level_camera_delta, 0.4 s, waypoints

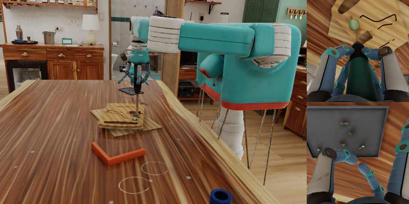R -113 370 1519, 1 100 3, 10 -3 99, 7, tips 0 -10 111, 93 0 111, 0 10 111, -96 0 109. L -53 218 971, -1 100 5, -99 0 -15, 20, tips 0 17 122, 17 0 122, 0 -16 122, -18 0 122. Base. Camera 1166, 1 30 95, 100 -5 0

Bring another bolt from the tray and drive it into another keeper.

R500500500500500500501t500500500i503500497m500500500r500500500 L500501506499500500485t502476485i465494474m508537471r535498470 B500500500
